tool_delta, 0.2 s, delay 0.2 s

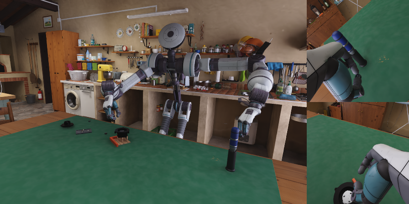R -236 361 1132, 44 90 -4, -29 10 -95, 12, tips 24 35 133, 26 81 135, 9 54 93. L 517 389 942, 0 100 0, 69 0 72, 3, tips 25 -41 134, 27 -73 136, 8 -56 79. Base. Camera 531, 1 21 98, 100 -2 0

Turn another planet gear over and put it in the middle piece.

R513514451505530519500t500500500i500500501m500500500 L500498402500501500497t501493497i501505498m500500500 B500500500
